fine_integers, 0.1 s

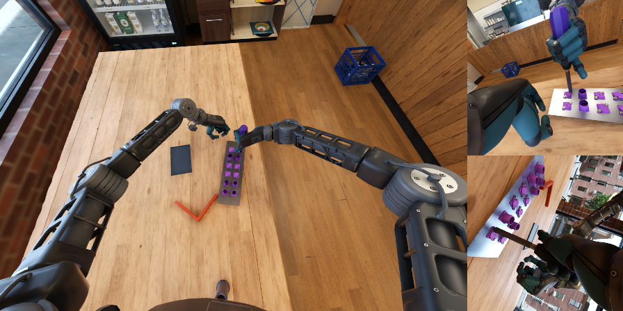R 591 51 135, 59 74 -32, -79 60 -6, 0, tips 66 95 79, 21 30 72, 5 27 64, -12 29 62. L 600 117 60, -22 -14 -97, -53 85 0, 3, tips 17 -34 106, 18 -60 108, 7 -44 74, -10 -40 66. Base. Head 7 66. Camera 220 7 711, 41 5 -91, 12 -99 0
59126,5102,13523,-8985,17171,5636,0,6641,9511,7853,2107,3012,7240,490,2738,6371,-1175,2850,6176,60010,11731,6036,7947,-27756,1091,308,1744,-3382,10635,1810,-6014,10755,663,-4367,7388,-984,-4014,6613,0,0,0,1224,11442

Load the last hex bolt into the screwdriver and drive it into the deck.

59039,5085,13158,-8965,17106,5639,0,6442,9567,7944,2124,3003,6718,490,3008,6045,-1174,3196,5681,59952,11732,6024,7946,-27750,1089,322,1735,-3419,10674,1856,-5991,10767,659,-4376,7407,-986,-4063,6549,4,-7,1,1218,11443
